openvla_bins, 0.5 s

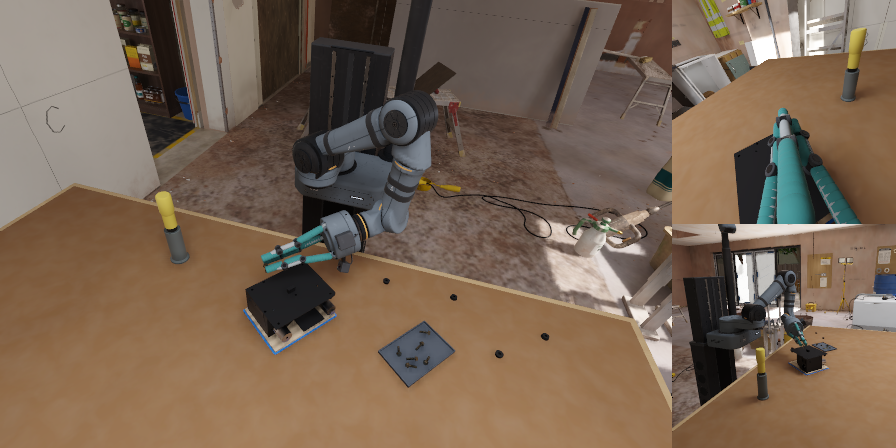R -145 82 768, -92 34 -21, -39 -87 30, 14. Base. Camera 704, 8 -77 -63

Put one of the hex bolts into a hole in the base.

122 138 138 126 126 131 19 128 128 128
